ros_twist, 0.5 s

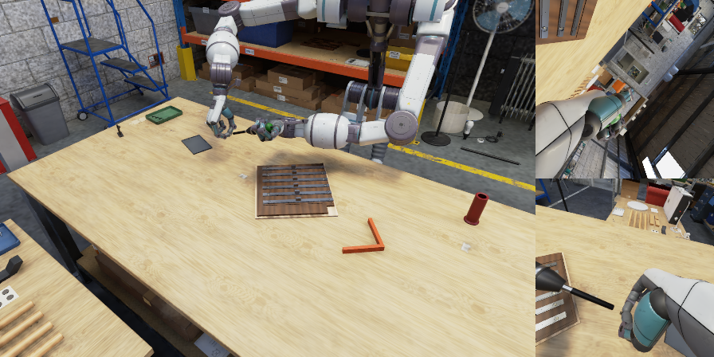R 564 -436 129, -18 35 -92, 90 -31 -30, 0, tips 24 49 133, 28 65 135, 9 55 84. L 631 -252 298, 43 -25 87, -90 -8 42, 0, tips 85 -117 98, 31 -60 103, 7 -52 92. Base. Camera 1591 313 844, -70 -39 -60, -47 88 -3

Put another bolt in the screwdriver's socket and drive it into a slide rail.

right_twist: {linear: {x: 0.006, y: 0.015, z: 0.009}, angular: {x: 0.00, y: -0.01, z: -0.02}}
right_gripper: {position: 0.000}
right_thumb: {thumb_x: 0.000, thumb_y: 0.000, thumb_z: 0.000}
right_index: {index_x: 0.000, index_y: 0.000, index_z: 0.000}
right_middle: {middle_x: 0.000, middle_y: 0.000, middle_z: 0.000}
left_twist: {linear: {x: 0.000, y: 0.000, z: 0.000}, angular: {x: 0.00, y: 0.00, z: 0.00}}
left_gripper: {position: 0.000}
left_thumb: {thumb_x: 0.000, thumb_y: 0.000, thumb_z: 0.000}
left_index: {index_x: 0.000, index_y: 0.000, index_z: 0.000}
left_middle: {middle_x: 0.000, middle_y: 0.000, middle_z: 0.000}
cmd_vel: {linear: {x: 0.000, y: 0.000}, angular: {z: 0.000}}
